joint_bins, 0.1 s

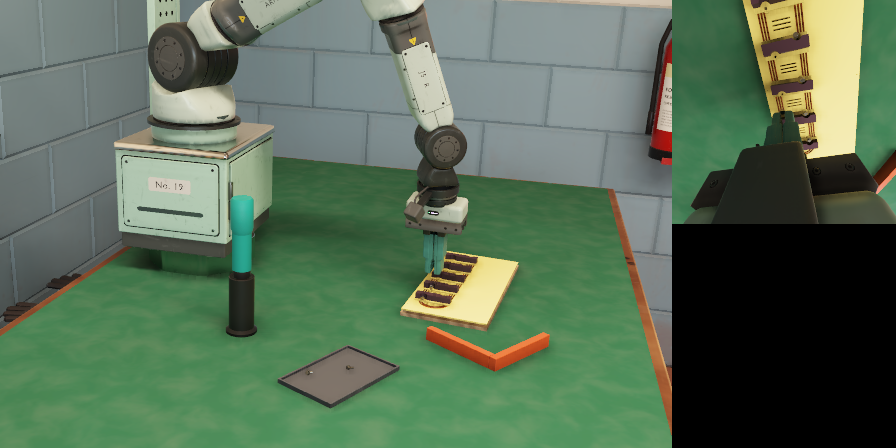R joints 21 55 21 111 -32 19 -60, 441 -34 54, 2 13 -99, 99 -12 0, 5. Camera 577 -1385 552, -21 93 -31, 97 24 4

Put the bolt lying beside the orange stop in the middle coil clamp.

125 130 127 127 128 127 130 19
